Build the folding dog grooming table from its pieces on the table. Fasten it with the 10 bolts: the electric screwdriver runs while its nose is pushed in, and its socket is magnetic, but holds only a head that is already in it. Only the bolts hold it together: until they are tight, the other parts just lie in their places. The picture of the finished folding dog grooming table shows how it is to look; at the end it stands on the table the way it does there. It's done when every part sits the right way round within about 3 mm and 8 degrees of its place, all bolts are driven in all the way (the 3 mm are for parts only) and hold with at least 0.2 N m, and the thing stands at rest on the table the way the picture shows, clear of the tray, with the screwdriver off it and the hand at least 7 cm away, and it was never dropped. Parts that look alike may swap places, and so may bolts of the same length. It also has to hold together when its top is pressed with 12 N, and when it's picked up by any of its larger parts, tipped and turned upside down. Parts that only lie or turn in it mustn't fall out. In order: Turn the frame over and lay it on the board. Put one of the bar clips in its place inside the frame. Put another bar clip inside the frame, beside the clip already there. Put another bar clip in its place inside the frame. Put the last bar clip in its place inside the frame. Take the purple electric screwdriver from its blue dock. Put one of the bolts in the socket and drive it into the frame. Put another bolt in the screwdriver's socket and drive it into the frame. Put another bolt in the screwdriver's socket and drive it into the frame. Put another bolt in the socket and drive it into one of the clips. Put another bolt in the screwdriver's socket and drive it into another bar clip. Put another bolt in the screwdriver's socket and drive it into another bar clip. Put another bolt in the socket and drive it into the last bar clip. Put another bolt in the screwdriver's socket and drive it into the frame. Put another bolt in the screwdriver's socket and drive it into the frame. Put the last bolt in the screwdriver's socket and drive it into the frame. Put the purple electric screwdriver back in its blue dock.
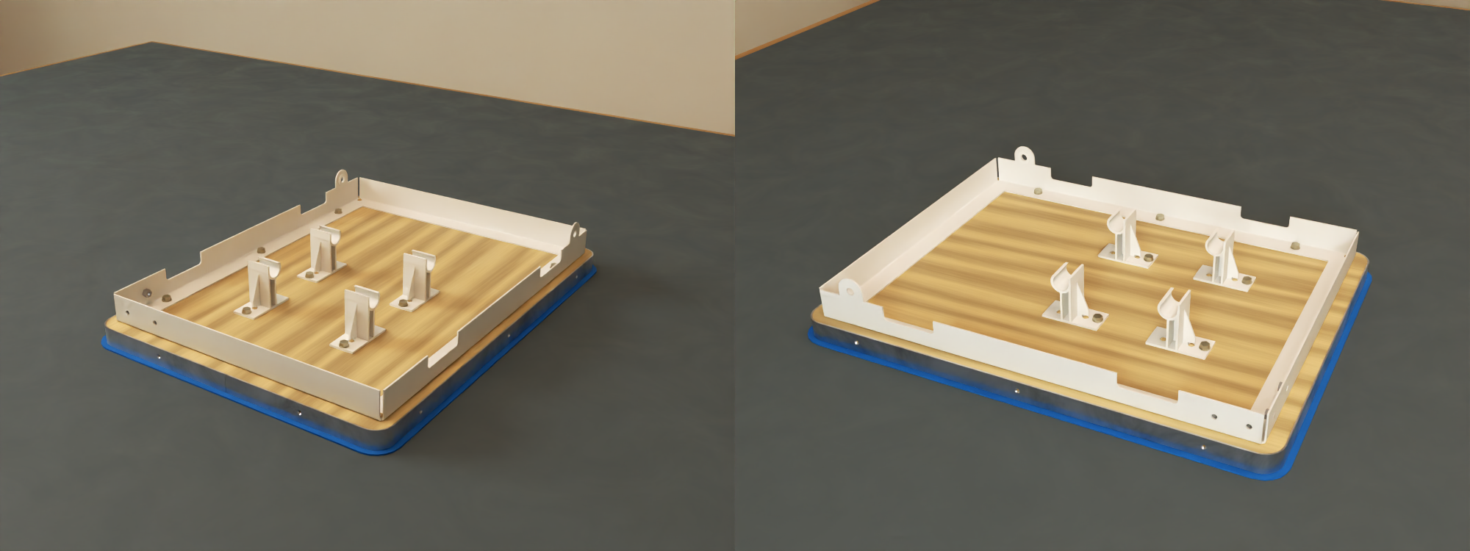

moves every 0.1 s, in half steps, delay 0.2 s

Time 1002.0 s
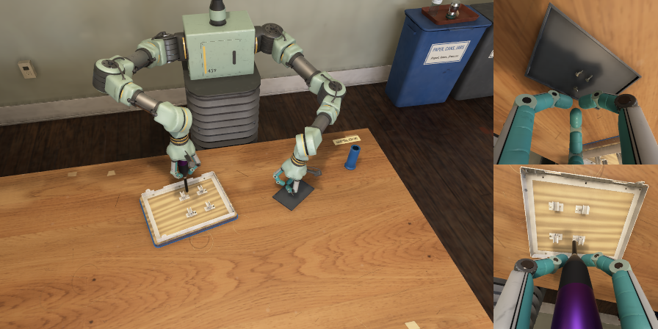C546 R446749477498600499400498499024t500478645i517508644m483508644e388676515 L540783489479598504533511406011t500513633i512493633m488493633e583717551

Rt502525486
Rt502525486
Rt502525486
Rt502525486
Rt502525486
Rt502525486
Rt502525486
Rt502525486
Rt502525486
Rt502525486
Rt502525486
Rt502525486
Rt502525486
Rt502525486m522487485
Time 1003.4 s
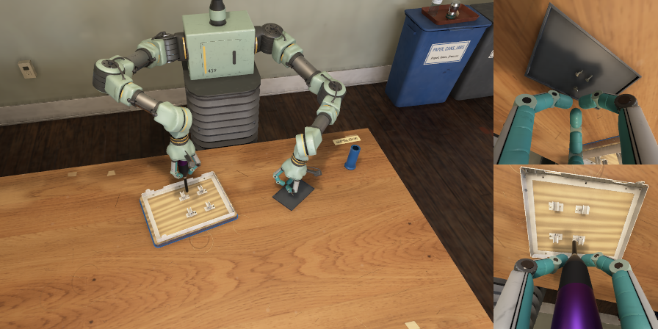C546 R446749477498600499400498499024t500478645i517508644m483508644e388676515 L540783489479598504533511406011t500513633i512493633m488493633e583717551

Rt502525486
Rt502525485
Rt502525485
Rt502525485
Rt502525485
Rt502525485
Rt502525485
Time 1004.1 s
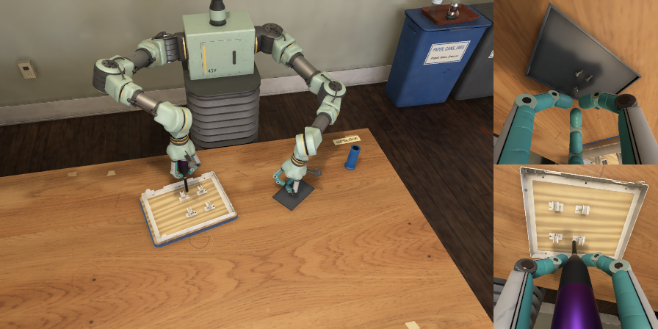C546 R446749477498600499400498499024t500478644i517508644m483508644e388676515 L540783489479598504533511406011t500513633i512493633m488493633e583717551

Rt502525485
Rt502525485
Rt502525485
Rt502525485
Rt502525485
Rt502525485
Rt502525485
Rt502525485
Rt502525485
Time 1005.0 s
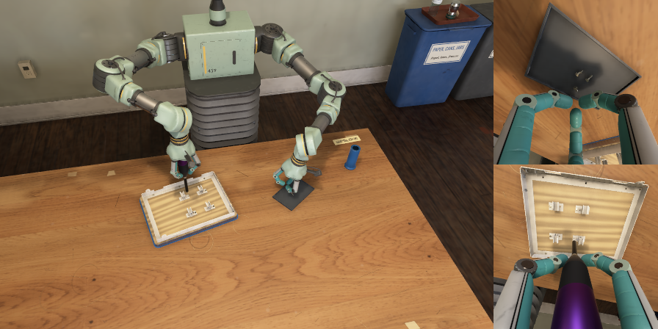C546 R446749477498600499400498499024t500478644i517508644m483508644e388676515 L540783489479598504533511406011t500513633i512493633m488493633e583717551

Rt502525485
Rt502525485
Rt502525485
Rt502525485
Rt502525485
Rt502525485
Rt502525485
Rt502525485
Rt502525485
Rt502525485
Rt502525485
Rt502525485
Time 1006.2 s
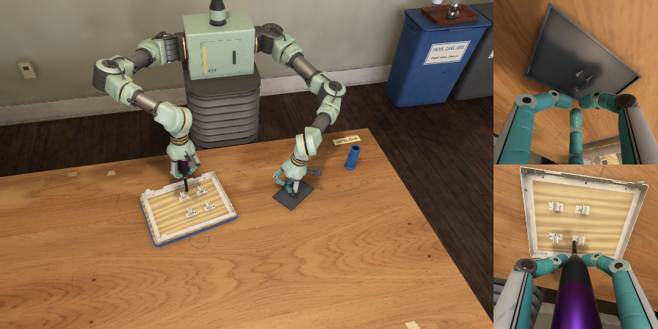C546 R446749477498600499400498499024t500478644i517508644m483508644e388676515 L540783489479598504533511406011t500513633i512493633m488493633e583717551

Rt502525485
Rt502525485
Rt502525485
Rt502525485
Rt502525485
Rt502525485
Rt502525485
Rt502525485
Rt502525485
Rt502525485
Rt502525485
Rt502525485
Rt502525485
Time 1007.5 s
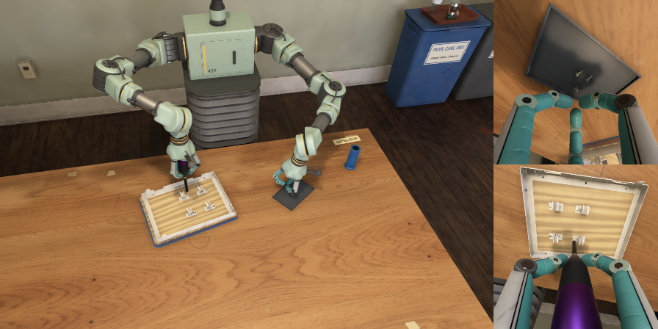C546 R446749477498600499400498499024t500478644i517508644m483508644e388676515 L540783489479598504533511406011t500513633i512493633m488493633e583717551

Rt502525485
Rt502525485
Rt502525485
Rt502525485
Rt502525485
Rt502525485
Rt502525485
Rt502525485
Rt502525485
Rt502525485
R501498502t502525485
R503502501t502525485
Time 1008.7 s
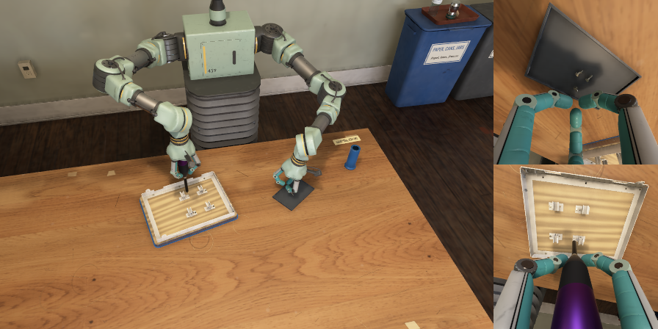C546 R446749477498600499400498499024t500478644i517508644m483508644e388676515 L540783489479598504533511406011t500513633i512493633m488493633e583717551

R503506501t502525485
R503510501t502525485
R501512502t502525485
R499514503t502525485
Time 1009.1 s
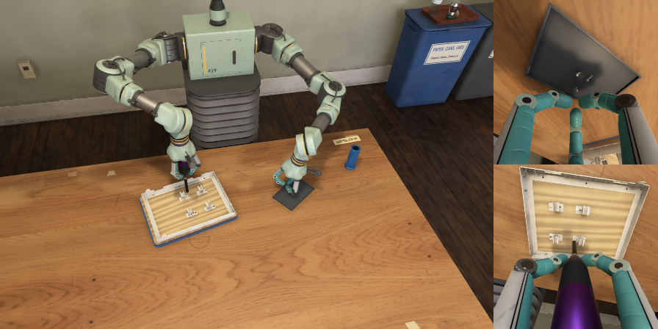C546 R446750477498600499400498499024t500478644i517508644m483508644e389676515 L540783489479598504533511406011t500513633i512493633m488493633e583717551

R499516503t502525485
R500518504t502525485
Rt502525485
Rt502525485
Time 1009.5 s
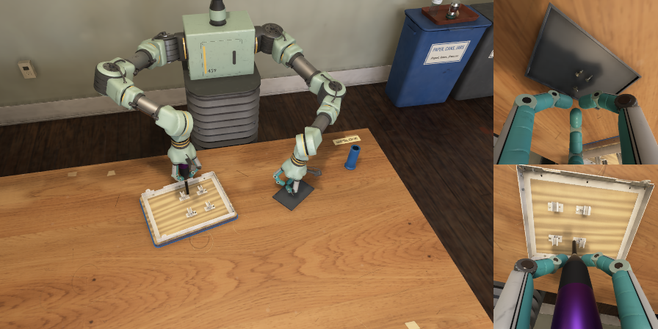C546 R446753477498600499400498499024t500478644i517508644m483508644e389678515 L540783489479598504533511406011t500513633i512493633m488493633e583717551

R501496502t502525485
Rt502525485
Rt502525485
Rt502525485
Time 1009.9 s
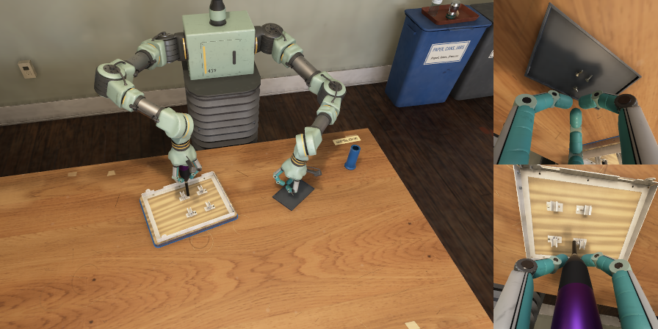C546 R446756477498600499400498499024t500478644i517508644m483508644e389679514 L540783489479598504533511406011t500513633i512493633m488493633e583717551

Rt502525486
Rt502525485
Rt502525485
Rt502525485
Rt502525485
Rt502525485
Rt502525485
Rt502525485
R499498503t502525485
R499502503t502525485
R499504503t502525485
R499504503t502525485
